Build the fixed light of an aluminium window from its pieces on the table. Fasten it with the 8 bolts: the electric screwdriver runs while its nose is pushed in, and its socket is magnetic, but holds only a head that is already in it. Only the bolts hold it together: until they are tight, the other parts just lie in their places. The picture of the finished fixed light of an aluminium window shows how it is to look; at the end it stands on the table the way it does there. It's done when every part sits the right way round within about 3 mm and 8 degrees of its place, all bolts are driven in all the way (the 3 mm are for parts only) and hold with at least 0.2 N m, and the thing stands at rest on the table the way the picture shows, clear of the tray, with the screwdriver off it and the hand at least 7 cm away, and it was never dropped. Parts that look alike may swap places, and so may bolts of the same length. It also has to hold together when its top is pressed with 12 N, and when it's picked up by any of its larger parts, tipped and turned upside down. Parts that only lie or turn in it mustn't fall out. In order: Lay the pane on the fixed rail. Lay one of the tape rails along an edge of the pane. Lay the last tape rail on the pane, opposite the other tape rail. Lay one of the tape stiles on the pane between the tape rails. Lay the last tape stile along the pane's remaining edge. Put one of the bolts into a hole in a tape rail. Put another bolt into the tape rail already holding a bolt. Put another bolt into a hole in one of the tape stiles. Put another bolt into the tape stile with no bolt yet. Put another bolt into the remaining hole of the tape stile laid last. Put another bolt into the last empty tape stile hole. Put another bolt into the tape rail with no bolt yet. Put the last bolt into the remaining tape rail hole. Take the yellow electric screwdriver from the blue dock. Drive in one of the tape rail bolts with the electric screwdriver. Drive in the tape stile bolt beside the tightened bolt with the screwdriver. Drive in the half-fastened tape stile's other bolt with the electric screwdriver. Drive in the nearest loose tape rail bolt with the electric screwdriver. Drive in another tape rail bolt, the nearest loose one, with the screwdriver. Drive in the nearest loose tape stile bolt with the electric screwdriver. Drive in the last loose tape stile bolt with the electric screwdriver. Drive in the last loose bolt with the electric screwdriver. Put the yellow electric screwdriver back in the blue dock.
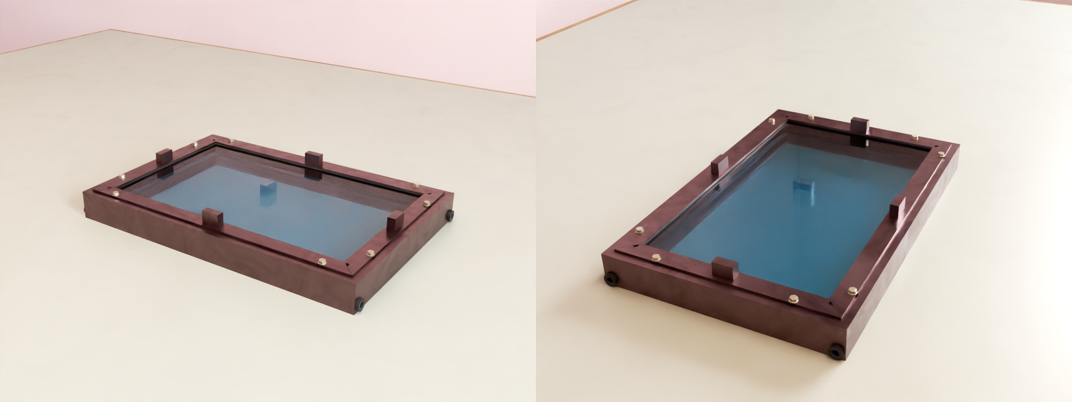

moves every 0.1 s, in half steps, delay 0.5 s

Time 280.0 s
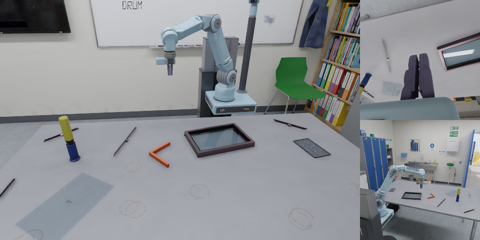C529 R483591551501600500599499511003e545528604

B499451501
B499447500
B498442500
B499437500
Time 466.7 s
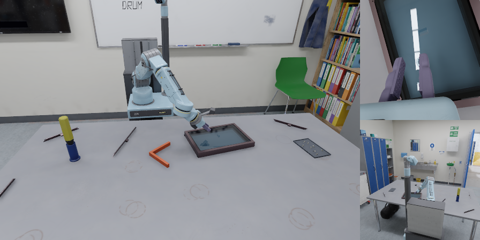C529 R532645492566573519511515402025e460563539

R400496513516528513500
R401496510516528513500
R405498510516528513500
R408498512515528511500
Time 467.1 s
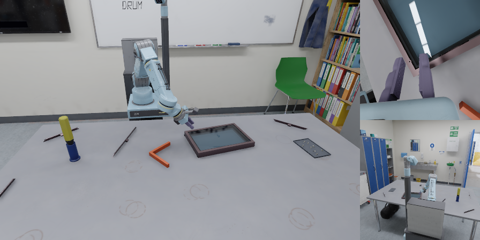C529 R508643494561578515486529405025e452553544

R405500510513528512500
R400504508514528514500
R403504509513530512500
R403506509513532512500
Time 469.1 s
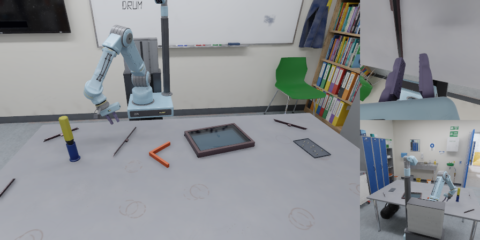C529 R404644506535594497406534494025e420540555

R405510510504532505500
R402514512502534506500
R402516512502536506500
R404518513502536506500
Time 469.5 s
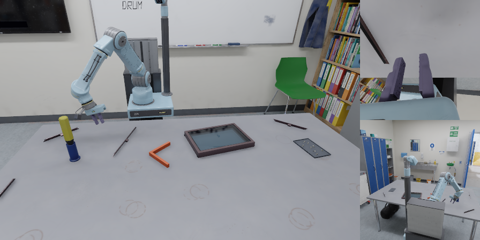C529 R383646507528596493406529520025e412543554

R404518511502534506500
R412518510501530504500
R424518508501526504500
R442514505501520504500
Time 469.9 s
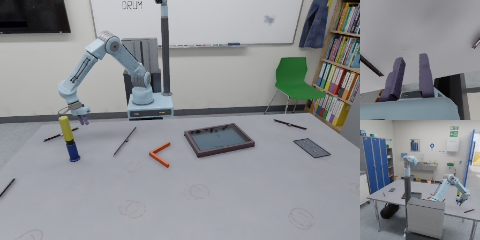C529 R359649510522597489415524547025e403549551

R467508502499512503500
R485504501
hold
hold
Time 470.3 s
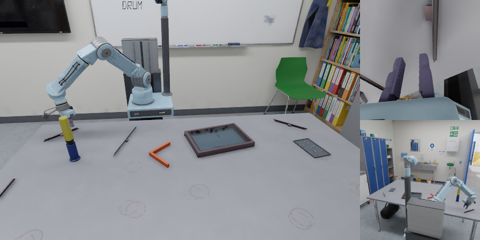C529 R341653512516598486427521565025e393556549

hold
hold
hold
hold
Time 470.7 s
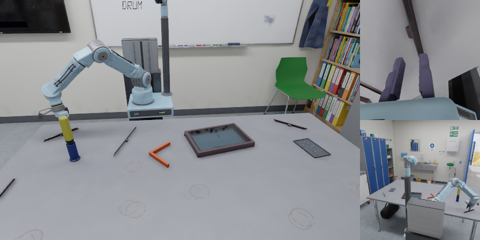C529 R338654512515598485429521567025e391558549

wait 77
R501506502
R501512502
R501520502
R501526502
R503526501
R502518499
R501512497
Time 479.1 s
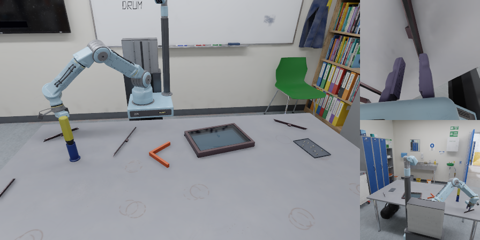C529 R338655513515598485429521567025e390558548

R499510498
hold
hold
R500500500500500500476
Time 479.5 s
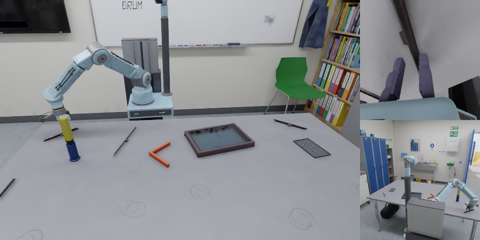C529 R338661513515598485429521567025e389561547

hold
hold
hold
hold
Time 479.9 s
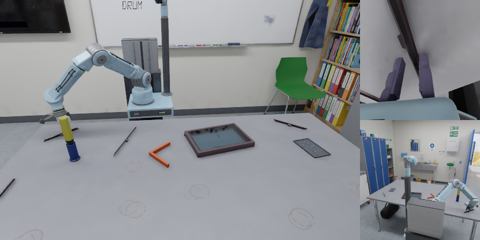C529 R338662513515598485429521567025e389561546

R500500500
hold
hold
hold
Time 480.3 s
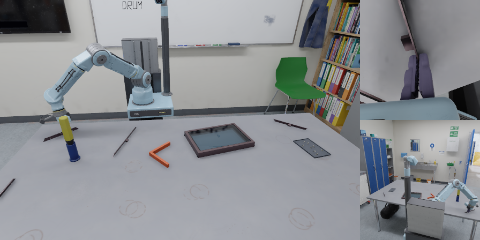C529 R338662513515598485429521567003e389561546

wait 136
R502492499
R504482499
R518470497500496496500
R535462495498492490500
R558460491496488484500
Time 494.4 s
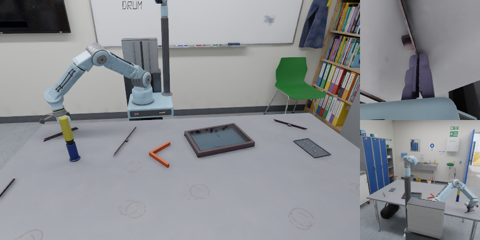C529 R338662513515598485429521567002e389561546

R581464488495482481500
R593472486492480479500
R595482485492482479500
R595494485492482479500
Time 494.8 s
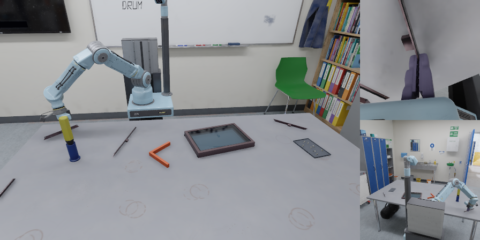C529 R342656512519597485428524565002e391557548

R599500486491482478500
R603502489490482478500
R601502489488482479500
R596504487488482479500
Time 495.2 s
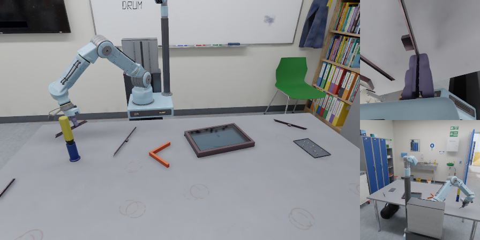C529 R363649509537592484424539552002e396551552

R591508487488484479500
R589518487488484479500
R587524488485484478500
R578532492487486482500
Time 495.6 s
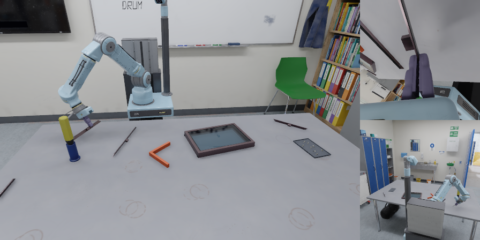C529 R383650506551584483425553539002e400548553

R564538493490490485500
R541538495494494490500
R518530497496496495500
R506516500
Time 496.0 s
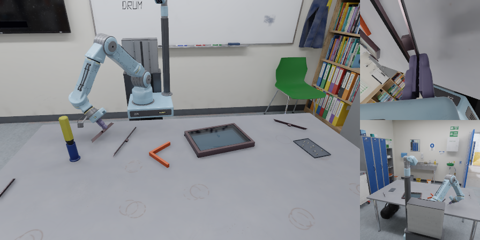C529 R405654503567572482432569522002e401550550

R500506500
hold
hold
hold
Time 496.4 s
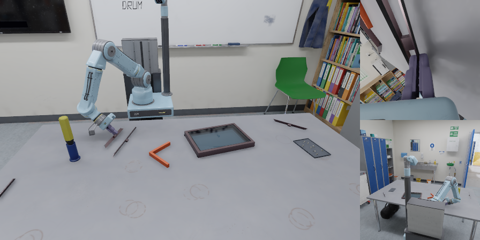C529 R413661502572567483435574516002e399556546

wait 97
R500502500500500500514
R500502500500500500508
hold
hold
hold
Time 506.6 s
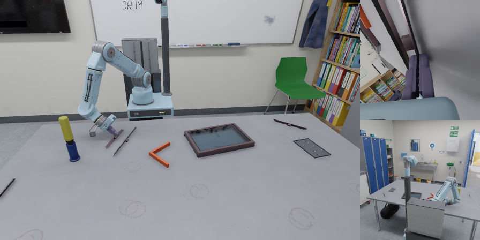C529 R413661502572567482435574516004e399557545

R496500501
R490500502
R486498503
R486496503
